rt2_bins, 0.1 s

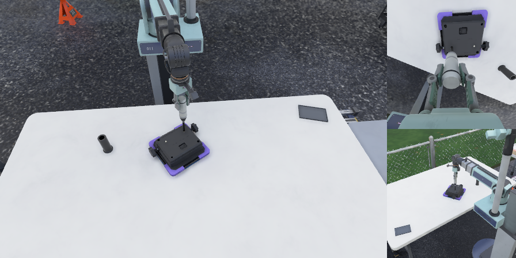R 601 81 267, 0 1 -100, 51 -86 -1, 34. Base. Camera 1258 71 949, -61 5 -79, 9 100 0

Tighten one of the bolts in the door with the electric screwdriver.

0 128 128 127 128 128 128 192 128 128 128
